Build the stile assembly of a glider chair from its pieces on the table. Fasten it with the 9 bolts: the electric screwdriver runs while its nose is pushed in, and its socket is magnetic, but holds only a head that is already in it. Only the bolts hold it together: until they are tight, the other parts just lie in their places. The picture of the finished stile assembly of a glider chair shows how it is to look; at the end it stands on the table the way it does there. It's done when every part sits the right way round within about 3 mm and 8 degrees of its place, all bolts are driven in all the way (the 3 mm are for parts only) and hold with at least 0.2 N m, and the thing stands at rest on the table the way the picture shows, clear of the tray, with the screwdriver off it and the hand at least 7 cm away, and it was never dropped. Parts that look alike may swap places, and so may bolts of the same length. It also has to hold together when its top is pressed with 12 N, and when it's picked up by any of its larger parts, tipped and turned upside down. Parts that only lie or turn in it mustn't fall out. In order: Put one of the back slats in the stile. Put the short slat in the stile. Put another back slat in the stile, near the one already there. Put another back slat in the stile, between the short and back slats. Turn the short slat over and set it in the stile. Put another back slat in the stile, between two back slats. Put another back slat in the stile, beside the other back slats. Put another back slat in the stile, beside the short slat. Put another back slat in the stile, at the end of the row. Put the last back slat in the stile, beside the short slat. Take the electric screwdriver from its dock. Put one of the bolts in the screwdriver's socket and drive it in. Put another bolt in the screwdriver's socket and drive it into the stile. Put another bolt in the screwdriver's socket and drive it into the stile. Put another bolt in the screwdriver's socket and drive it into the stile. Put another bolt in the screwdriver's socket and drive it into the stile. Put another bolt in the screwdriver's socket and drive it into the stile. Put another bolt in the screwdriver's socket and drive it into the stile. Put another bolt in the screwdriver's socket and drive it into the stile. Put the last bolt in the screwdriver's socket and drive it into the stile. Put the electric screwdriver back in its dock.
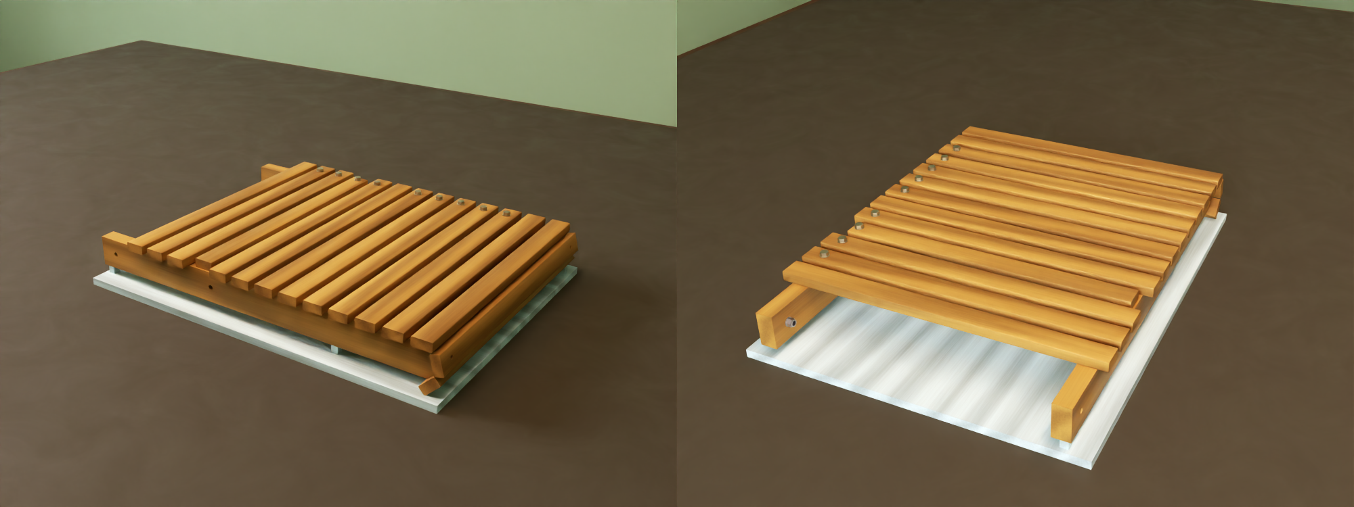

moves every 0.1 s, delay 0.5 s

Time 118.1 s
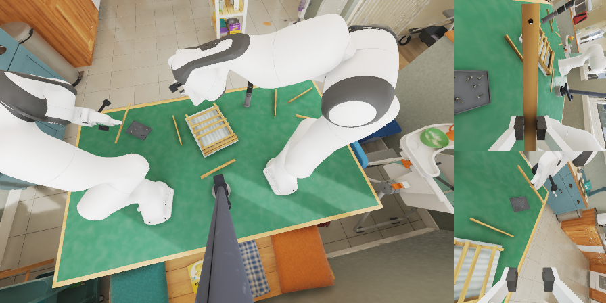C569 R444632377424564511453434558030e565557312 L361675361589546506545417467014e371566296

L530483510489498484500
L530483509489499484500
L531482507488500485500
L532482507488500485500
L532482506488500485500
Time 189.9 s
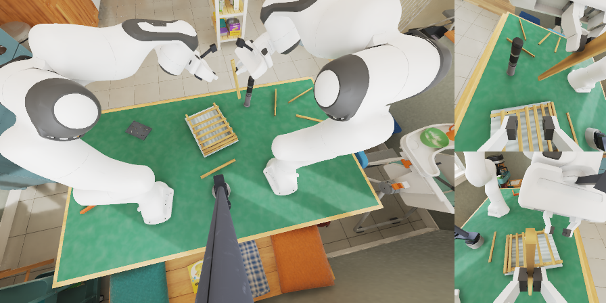C569 R509631400420551467470515594006e572557309 L485642406574568505536467413030e406563303

R500503510493517497500 L506505501
R499504509493517498500
R499504509493517498500
R499504509493517499500
R499503510493517499500
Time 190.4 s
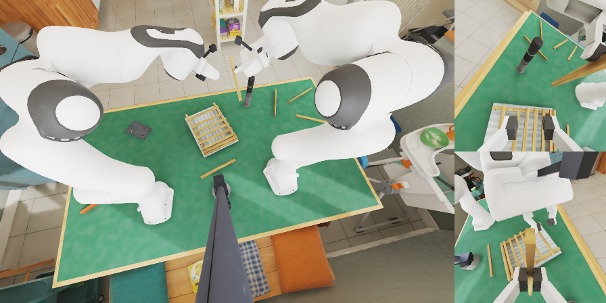C569 R508633405418555486503529596006e571557304 L487646409569571514552464422030e407564305

R499504510494517500500
R499503510494517501500
R499504509493518501500
R499504509493518501500
R499504509494517502500
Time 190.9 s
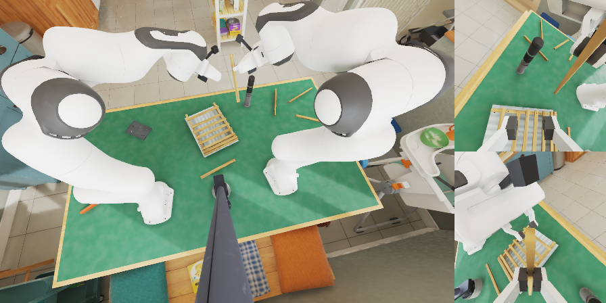C569 R508635411418557504533542585006e570557301 L488647409569571514552465422030e407565306

R499504510494517503500
R499504510494517504500
R499503510494517504500
R499503509494517505500
R500503510494517505500
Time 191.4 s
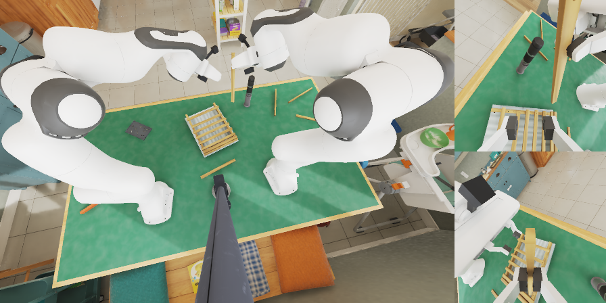C569 R508637416422557523557552563006e569557301 L488647409569571514552465422030e407565306

R500504509495516505500
R499503507496514504500
R499503506496511504500
R499502505497508503500
R500501503498505502500
